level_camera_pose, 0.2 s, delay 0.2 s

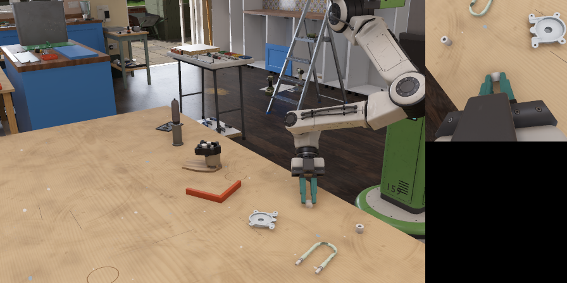R 261 624 1119, -6 79 -62, -99 2 12, 19. Base. Camera 645, -1 36 93, 100 4 0
R565656530494579438401502512019 B500500500

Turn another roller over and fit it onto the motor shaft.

R565656530493578438401500511033
